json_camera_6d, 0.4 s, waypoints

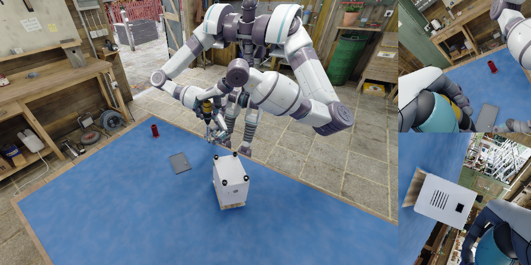R 47 45 956, -71 61 -37, 67 40 -63, 0, tips 24 50 133, 28 67 135, 9 55 84. L 41 -81 860, 2 77 64, 96 17 -23, 26, tips 22 -33 153, 34 -77 154, 9 -82 154. Base. Camera 843, -5 -77 -64
{"right": {"position": [0.047, 0.045, 0.956], "rotation": [0.232, 0.688, 0.688, 0.669, 0.400, -0.626], "gripper": 0.000, "thumb": [0.024, 0.050, 0.133], "index": [0.028, 0.067, 0.135], "middle": [0.009, 0.055, 0.084]}, "left": {"position": [0.041, -0.081, 0.860], "rotation": [0.283, -0.616, 0.735, 0.959, 0.166, -0.230], "gripper": 0.026, "thumb": [0.022, -0.033, 0.153], "index": [0.034, -0.077, 0.154], "middle": [0.009, -0.082, 0.154]}, "base": [0.000, 0.000, 0.000]}

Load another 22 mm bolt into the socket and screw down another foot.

{"right": {"position": [0.047, 0.045, 0.956], "rotation": [0.232, 0.688, 0.688, 0.669, 0.400, -0.626], "gripper": 0.001, "thumb": [0.025, 0.052, 0.132], "index": [0.029, 0.064, 0.133], "middle": [0.008, 0.054, 0.085]}, "left": {"position": [0.041, -0.078, 0.864], "rotation": [0.211, -0.626, 0.751, 0.977, 0.119, -0.175], "gripper": 0.011, "thumb": [0.024, -0.060, 0.145], "index": [0.033, -0.068, 0.152], "middle": [0.008, -0.065, 0.147]}, "base": [0.000, 0.000, 0.000]}
